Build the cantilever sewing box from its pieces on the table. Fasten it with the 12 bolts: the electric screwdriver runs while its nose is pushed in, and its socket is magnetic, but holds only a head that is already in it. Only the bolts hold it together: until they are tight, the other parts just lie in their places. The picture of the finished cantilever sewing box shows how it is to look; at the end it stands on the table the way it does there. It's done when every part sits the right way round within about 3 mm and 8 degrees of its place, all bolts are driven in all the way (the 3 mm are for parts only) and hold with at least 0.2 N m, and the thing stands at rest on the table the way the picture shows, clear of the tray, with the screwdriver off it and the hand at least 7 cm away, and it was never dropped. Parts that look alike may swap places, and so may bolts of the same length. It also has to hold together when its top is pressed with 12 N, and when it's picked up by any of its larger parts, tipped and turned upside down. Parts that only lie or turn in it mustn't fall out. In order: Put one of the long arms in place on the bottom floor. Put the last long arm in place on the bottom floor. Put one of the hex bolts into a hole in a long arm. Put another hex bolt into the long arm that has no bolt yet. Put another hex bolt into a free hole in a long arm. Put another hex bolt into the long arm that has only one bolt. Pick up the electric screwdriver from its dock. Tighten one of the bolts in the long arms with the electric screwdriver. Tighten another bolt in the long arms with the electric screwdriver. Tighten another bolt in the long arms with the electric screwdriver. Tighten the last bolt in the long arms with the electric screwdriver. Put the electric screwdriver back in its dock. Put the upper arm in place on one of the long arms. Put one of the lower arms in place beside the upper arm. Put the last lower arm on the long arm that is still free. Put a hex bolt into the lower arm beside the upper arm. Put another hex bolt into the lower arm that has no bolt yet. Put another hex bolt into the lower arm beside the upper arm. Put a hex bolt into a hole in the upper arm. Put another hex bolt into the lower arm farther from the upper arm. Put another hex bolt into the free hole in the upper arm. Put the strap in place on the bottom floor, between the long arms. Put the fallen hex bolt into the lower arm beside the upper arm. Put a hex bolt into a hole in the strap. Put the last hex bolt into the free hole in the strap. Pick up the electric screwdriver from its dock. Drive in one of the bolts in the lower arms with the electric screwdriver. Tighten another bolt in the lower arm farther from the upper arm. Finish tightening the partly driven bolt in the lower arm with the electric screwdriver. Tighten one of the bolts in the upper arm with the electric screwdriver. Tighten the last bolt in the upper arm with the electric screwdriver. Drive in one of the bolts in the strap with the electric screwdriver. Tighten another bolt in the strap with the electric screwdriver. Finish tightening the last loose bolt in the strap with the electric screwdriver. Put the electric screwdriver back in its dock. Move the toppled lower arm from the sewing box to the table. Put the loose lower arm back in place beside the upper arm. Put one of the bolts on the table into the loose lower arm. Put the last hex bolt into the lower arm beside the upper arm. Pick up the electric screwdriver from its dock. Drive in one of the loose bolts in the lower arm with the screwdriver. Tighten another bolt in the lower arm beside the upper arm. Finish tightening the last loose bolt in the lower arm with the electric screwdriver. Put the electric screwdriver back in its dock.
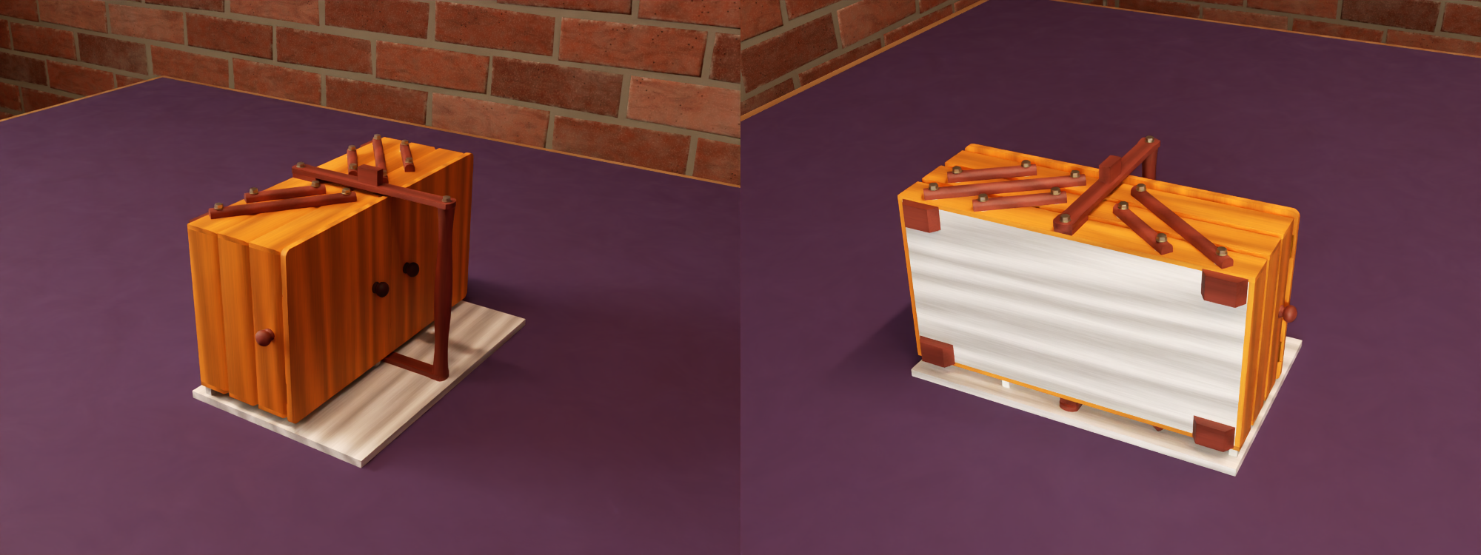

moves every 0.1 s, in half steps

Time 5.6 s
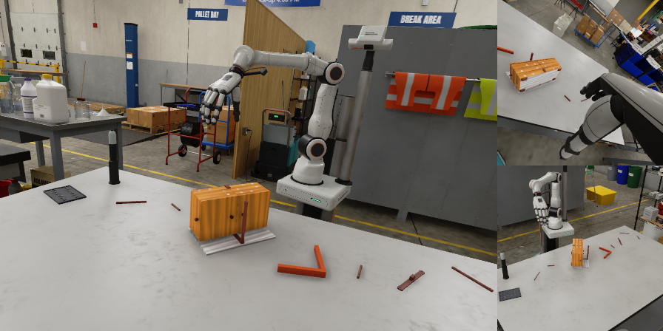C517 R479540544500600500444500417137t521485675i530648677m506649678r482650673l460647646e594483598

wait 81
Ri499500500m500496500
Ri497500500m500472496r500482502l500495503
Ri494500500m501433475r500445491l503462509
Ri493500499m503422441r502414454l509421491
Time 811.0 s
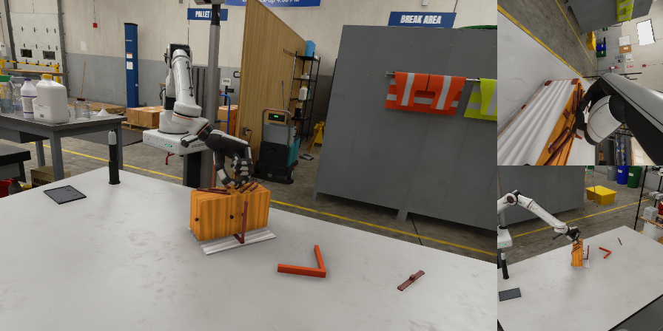C517 R500583469534577445585500553000t525555654i526577656m509562601r486558590l470556581e424482569

R498498506489500493500
R497498503489500493500
R497500503489500493500
R497500505489500493500
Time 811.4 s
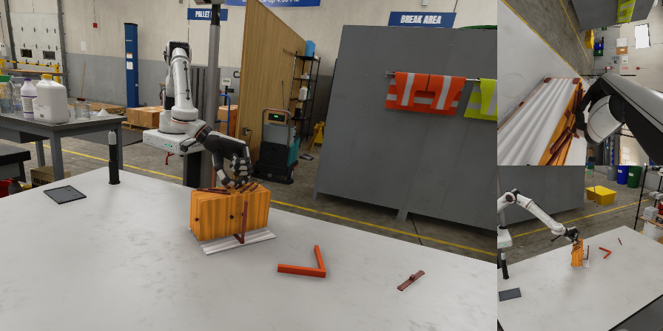C517 R500582469538570439585500553000t525555654i526577656m509562601r486558590l470556581e423480571

R497498505489500493500
R497498505489500493500
R498498506487500493500
R498500506487500495500
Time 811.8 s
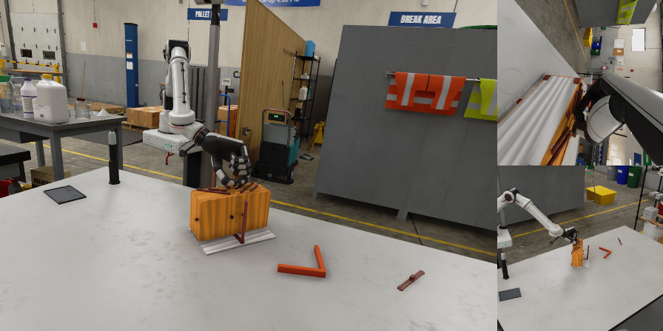C517 R500582469541562433585500552000t525555654i526577656m509562601r486558590l470556581e422479572

R497500503489500493500
R497500503487500493500
R497500505487500493500
R498500506489500493500
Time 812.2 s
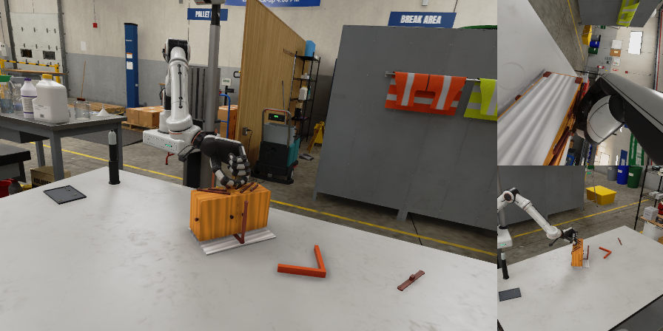C517 R500582469544554428585500552000t525555654i526577656m509562601r486558590l470556581e421478572

hold
hold
hold
hold
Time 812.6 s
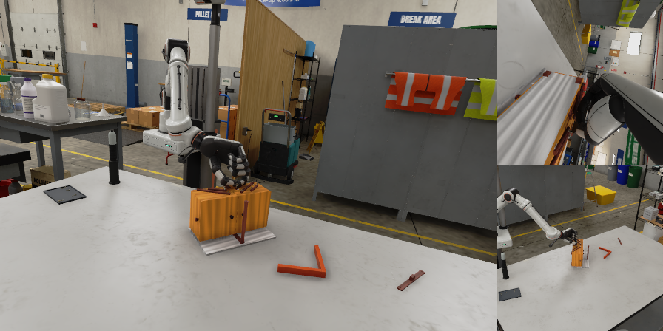C517 R500582469544553427585500552000t525555654i526577656m509562601r486558590l470556581e421478572

hold
R499498504498500499500
R499498504493500496500
R499498504489500493500
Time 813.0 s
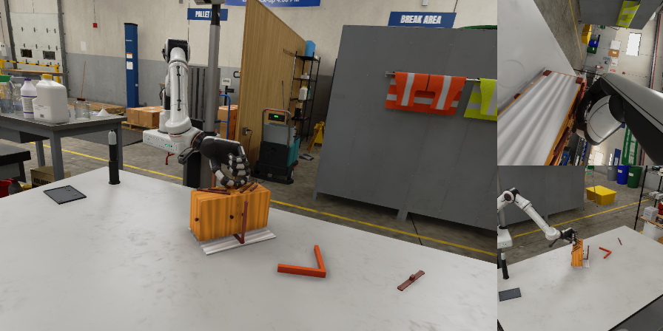C517 R500582470545549426585500552000t525555654i526577656m509562601r486558590l470556581e421478572

R497500503489500493500
R497500503491500496500
R499502504495500497500
R501500502497500497500
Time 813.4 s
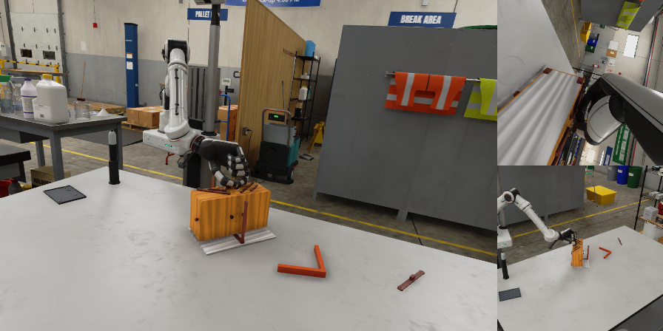C517 R500582470547544423585500552000t525555654i526577656m509562601r486558590l471556581e421479572

hold
R499500504
hold
hold
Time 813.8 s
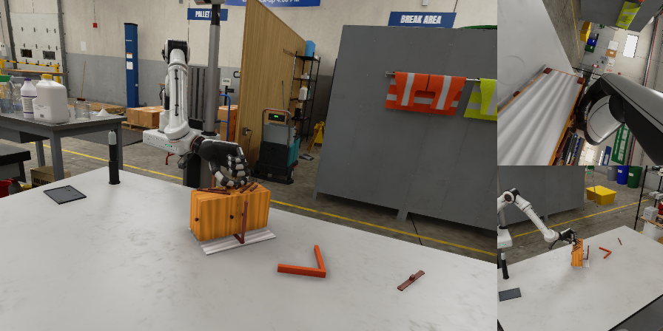C517 R500583470547543423585500552000t525555654i526576656m509562601r486558590l470556581e421479571

hold
hold
hold
R500498500
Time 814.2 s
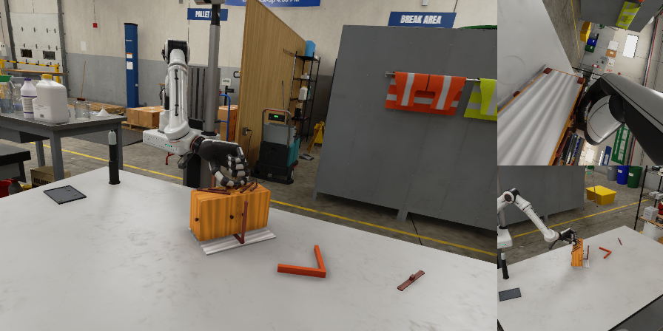C517 R500583470547543423585500552000t525555654i526576656m509562601r486558590l470556581e421479571

R502496501
hold
hold
R499498502
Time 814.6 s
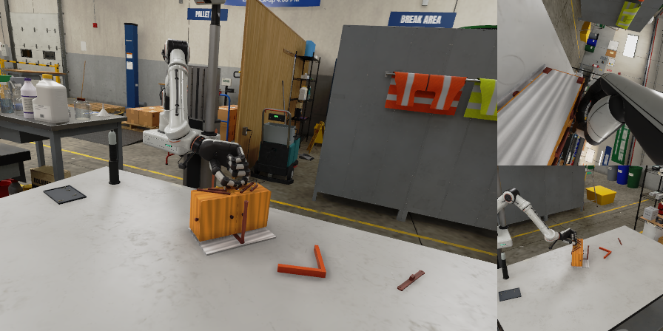C517 R500582470547543423585500552000t525555654i526576656m509562601r486558590l470556581e421479571

hold
hold
hold
R499498502
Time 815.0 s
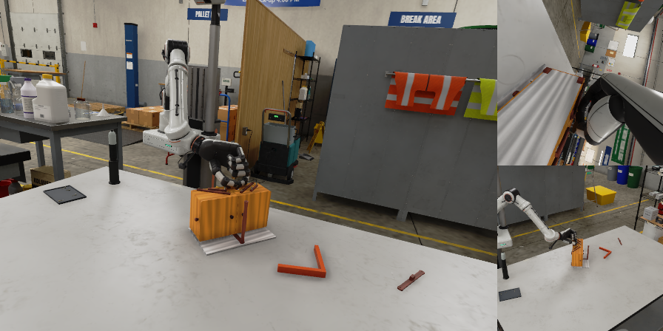C517 R500582470547543423585500552000t525555654i526576656m509562601r486558590l470556581e421479571

hold
Rt500499500i500502500m500500503r500500502l500500502
Rt500498501i500504501m500500504r500499504l500499503
Rm500500504
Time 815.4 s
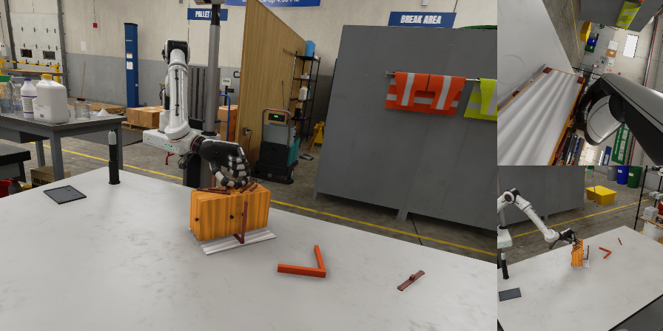C517 R500583469547543423585500552000t525555654i526578656m509562603r486557591l471556583e421479571

Rt500498500
Ri499501500l500500501
R499496504
R496494507
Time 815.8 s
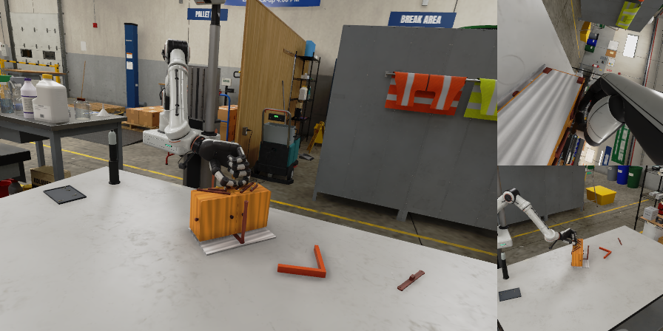C517 R500582470547543423585500552000t524553654i526581657m509562605r486557593l470555585e421479571

R496494509
R496494507
R496494507
R496492507
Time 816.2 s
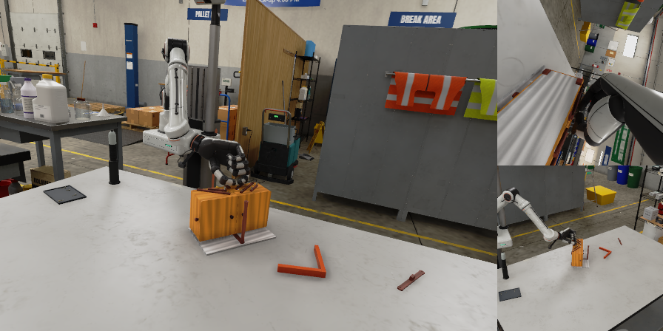C517 R499582471547543423585500552000t524553654i526581657m509562605r486557593l470555585e420478572

R497490503509500506500
R501488498521498514500
R503484495528498518500
R503484495530500518500
